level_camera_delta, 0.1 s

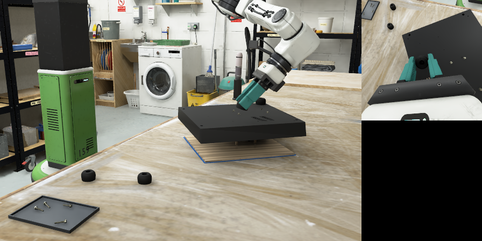R 175 215 1018, -66 75 -3, -5 0 100, 33. Base. Camera 375, 0 26 97, 100 0 0

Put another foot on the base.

R553499502502468491495
